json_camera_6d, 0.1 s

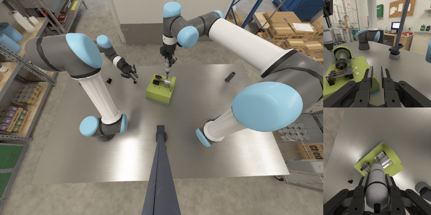R 45 -299 709, 0 39 92, 52 78 -33, 34. L -199 -228 786, 72 68 -15, -69 67 -28, 17. Camera 840, 0 -39 -92
{"right": {"position": [0.045, -0.299, 0.709], "rotation": [0.852, -0.483, 0.200, 0.523, 0.785, -0.334], "gripper": 0.034}, "left": {"position": [-0.199, -0.228, 0.786], "rotation": [0.089, -0.301, -0.949, -0.687, 0.672, -0.277], "gripper": 0.017}}

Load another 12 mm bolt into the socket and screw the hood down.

{"right": {"position": [0.045, -0.303, 0.701], "rotation": [0.853, -0.482, 0.202, 0.523, 0.784, -0.336], "gripper": 0.025}, "left": {"position": [-0.199, -0.228, 0.786], "rotation": [0.089, -0.301, -0.949, -0.687, 0.672, -0.278], "gripper": 0.017}}
